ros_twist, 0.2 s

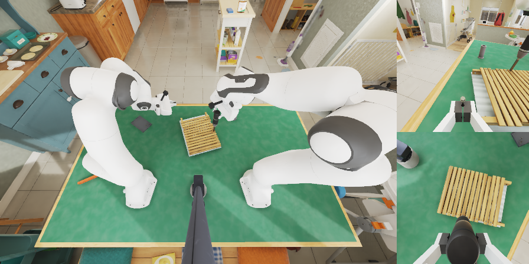R 402 -115 1020, -23 41 -89, 87 49 0, 36. L 581 178 912, 25 -94 -25, -96 -28 8, 2. Head 0 60. Camera -93 0 1656, 50 0 -87, 0 -100 0

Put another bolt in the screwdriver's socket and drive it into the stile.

right_twist: {linear: {x: 0.003, y: 0.000, z: -0.004}, angular: {x: 0.00, y: 0.00, z: 0.00}}
right_gripper: {position: 0.026}
left_twist: {linear: {x: 0.019, y: -0.088, z: 0.023}, angular: {x: -0.27, y: -0.35, z: -0.08}}
left_gripper: {position: 0.000}
head: {pan: 0.00, tilt: 0.00}
